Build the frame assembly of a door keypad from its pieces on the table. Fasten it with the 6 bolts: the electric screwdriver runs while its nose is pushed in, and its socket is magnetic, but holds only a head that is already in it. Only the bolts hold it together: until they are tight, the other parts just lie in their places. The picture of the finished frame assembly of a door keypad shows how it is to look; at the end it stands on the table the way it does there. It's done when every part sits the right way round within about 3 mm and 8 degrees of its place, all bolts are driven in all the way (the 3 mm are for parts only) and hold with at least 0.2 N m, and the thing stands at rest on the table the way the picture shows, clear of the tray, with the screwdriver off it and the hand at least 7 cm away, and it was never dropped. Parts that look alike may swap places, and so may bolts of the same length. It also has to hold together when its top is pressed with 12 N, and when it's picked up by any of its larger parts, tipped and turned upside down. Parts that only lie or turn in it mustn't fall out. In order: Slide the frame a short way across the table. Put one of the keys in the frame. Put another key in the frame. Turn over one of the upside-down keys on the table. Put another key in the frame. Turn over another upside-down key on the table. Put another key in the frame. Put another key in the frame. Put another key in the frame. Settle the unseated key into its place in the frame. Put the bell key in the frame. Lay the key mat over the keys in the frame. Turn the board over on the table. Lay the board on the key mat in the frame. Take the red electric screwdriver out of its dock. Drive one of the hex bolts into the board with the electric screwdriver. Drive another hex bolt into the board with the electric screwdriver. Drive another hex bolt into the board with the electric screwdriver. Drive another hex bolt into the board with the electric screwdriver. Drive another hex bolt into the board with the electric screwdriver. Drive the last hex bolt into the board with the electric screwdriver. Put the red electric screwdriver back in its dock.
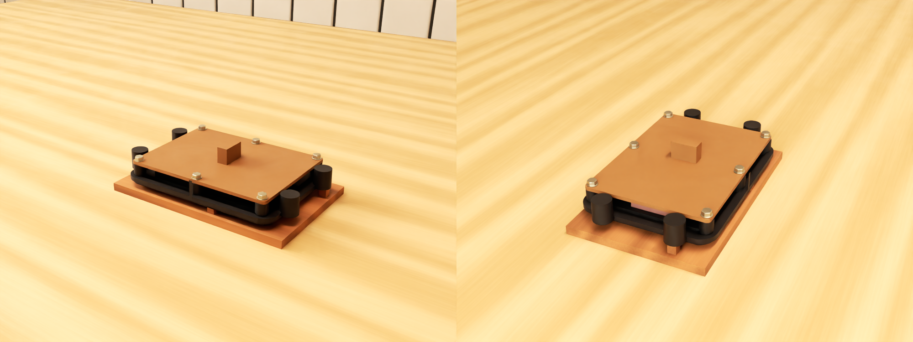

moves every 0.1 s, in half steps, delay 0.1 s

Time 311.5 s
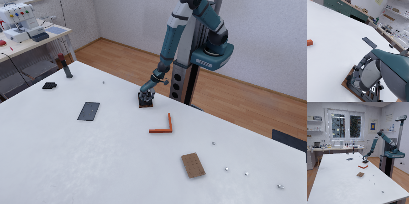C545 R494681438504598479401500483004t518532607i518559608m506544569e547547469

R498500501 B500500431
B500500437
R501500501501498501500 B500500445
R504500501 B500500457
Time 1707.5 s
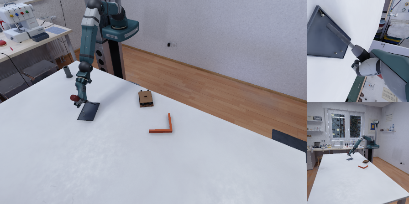C545 R389673413432560458560513421000t535565602i520540565m505540564e419574519

R488526496528510482500
R492522501524510485500
R496520501519508487500
R503518503512504492500
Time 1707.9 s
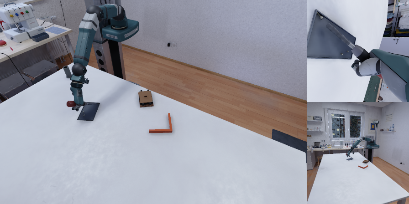C545 R386679413438575477556522420000t535565602i520540565m505540564e417582517

R508516506505502496500
R508508506
hold
hold
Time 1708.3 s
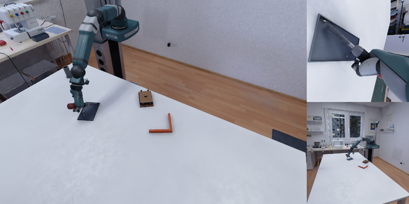C545 R386683414440578483555524420000t535565602i520540565m505540564e417585517

hold
hold
Rm501505497
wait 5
Rm500505496
hold
hold
hold
hold
Rm499505496
hold
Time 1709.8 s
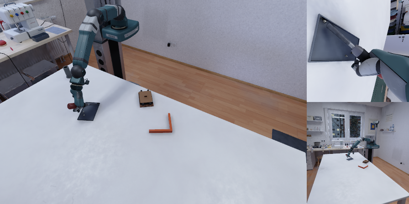C545 R386683414440578483555524420000t535565602i520540565m506540564e417585517

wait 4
Rm501505497
hold
hold
Rm500505496
hold
Ri501509493
hold
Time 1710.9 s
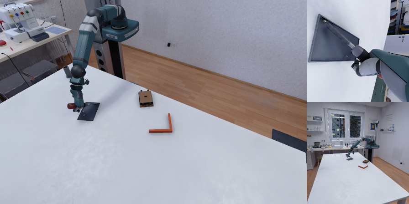C545 R386683414440578483555524420000t535565602i520540565m505540564e417585517

hold
hold
Ri501509494
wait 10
R508498497503496501500
R513498494504494501500
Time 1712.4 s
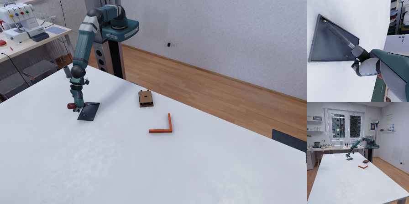C545 R386683414440578483555525420000t535565602i520540564m505540564e417585517

R514500493504494501500
R511502496503494501500
R508502499
R507502502
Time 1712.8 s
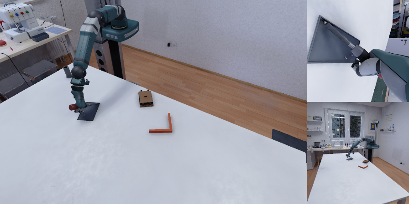C545 R388684413439577482558528423000t535565602i520540564m505540564e418587516

R508500504
R508500504
R505502502
R503502503m501505497
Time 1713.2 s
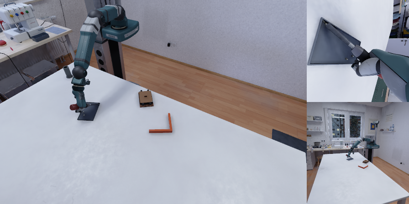C545 R389684414439577482558528423000t535565602i520540564m505540564e418587516

R503502503
R505502502
hold
R506500500500498500500i502509494
R509500497501492504500
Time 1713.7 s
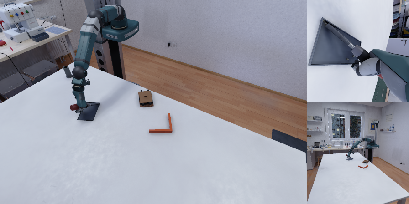C545 R389685414440578482558527423000t535565602i520540565m506540564e418587516

R514500493504488505500m500505496
R518500490505486507500
R514498491504488505500
R504500501500498500500
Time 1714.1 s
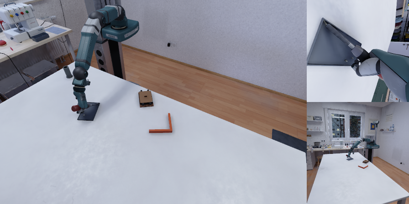C545 R391684412438576480562532428000t535565602i521540565m506540564e420589515

R493502511496508495500i501509494
R486502515495512493500
R487502517495512493500
R487502517494512494500
